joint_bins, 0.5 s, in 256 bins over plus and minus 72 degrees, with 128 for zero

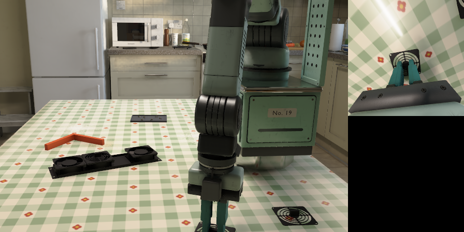R joints -61 60 2 100 -4 20 0, 222 397 16, 0 0 -100, -91 41 0, 17. Camera 362 1009 400, -10 -96 -25, -100 10 1

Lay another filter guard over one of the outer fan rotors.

130 125 128 131 127 128 126 36
